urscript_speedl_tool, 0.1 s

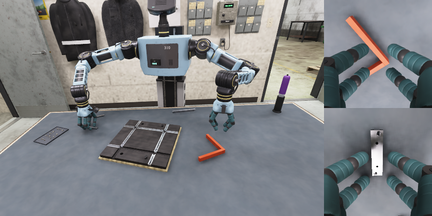R -454 533 840, 0 100 0, -26 0 -97, 23, tips 19 -19 131, 19 20 131, -19 20 131, -19 -20 131. L 245 442 649, 1 100 0, 96 0 -28, 22, tips 19 19 131, 19 -19 131, -19 -19 131, -19 19 131. Base. Camera 548, -2 46 89, 100 5 0

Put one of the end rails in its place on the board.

speedl(in_tool([0.000, 0.000, 0.000, 0.00, 0.00, 0.00]), a=5) # right
rq_move(213) # right
set_thumb([0.000, 0.047, 0.000]) # right
set_index([0.000, -0.036, -0.005]) # right
set_middle([0.000, -0.031, 0.001]) # right
set_ring([0.000, 0.040, -0.001]) # right
speedl(in_tool([0.000, 0.000, 0.000, 0.00, 0.00, 0.00]), a=5) # left
rq_move(204) # left
set_thumb([0.000, 0.000, 0.000]) # left
set_index([0.000, 0.000, 0.000]) # left
set_middle([0.000, 0.000, 0.000]) # left
set_ring([0.000, 0.000, 0.000]) # left
set_base([0.000, 0.000, 0.00])
